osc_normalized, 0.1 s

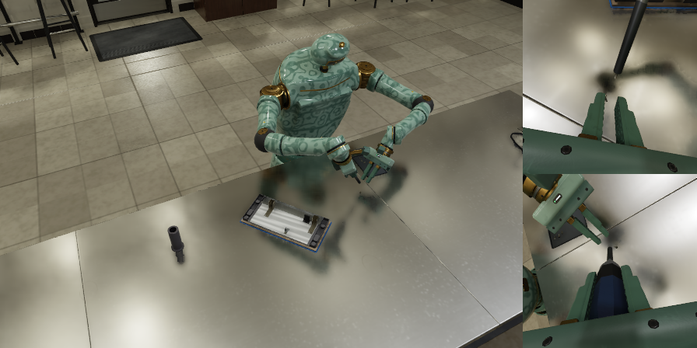R 611 -129 180, -14 53 -84, 95 -18 -26, 30. L 581 -19 66, 18 -64 -75, -96 -29 2, 15. Base. Camera 1472 -873 1192, -67 29 -68, 41 91 -2

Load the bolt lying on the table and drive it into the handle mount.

[0.019, -0.103, 0.018, -0.075, -0.033, 0.002, 1.00, 0.000, -0.010, -0.007, 0.111, 0.065, 0.084, 0.81, 0.000, 0.000, 0.000]
